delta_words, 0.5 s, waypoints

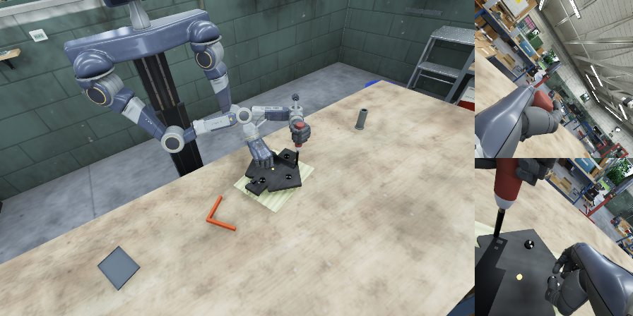R 34 716 695, 0 100 0, 50 0 -86, 1, tips 18 35 107, 18 59 108, 6 44 74, -10 40 66, -21 39 59. L 136 565 693, -69 -9 -72, -73 13 68, 0, tips 36 -65 102, 20 -35 72, 5 -34 72, -9 -29 68, -20 -28 66. Base. Camera 829, -8 68 73, 99 12 0

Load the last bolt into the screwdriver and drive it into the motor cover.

R right 0 close 1t500501500i500500500m500500499r500500499l500500500 L left 1 down 3 tipaway 0t497491495i502493481m500490483r498487481l498489482 B500500500
